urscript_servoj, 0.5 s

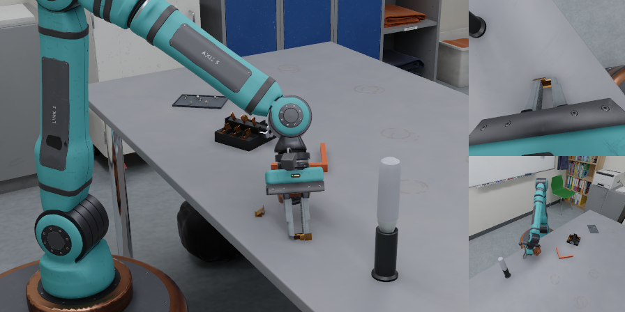R joints 80 1 122 -34 50 -94, 66 -596 16, -38 -26 -88, -56 83 0, 18. Base. Camera -1161 -1178 764, 79 47 -40, 49 -87 -3
servoj([1.4023, 0.0167, 2.1261, -0.5949, 0.8673, -1.6399])
rq_move(213)
set_base([0.000, 0.000, 0.0000])

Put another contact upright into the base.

servoj([1.3595, 0.0255, 2.0325, -0.4091, 1.0736, -1.4798])
rq_move(220)
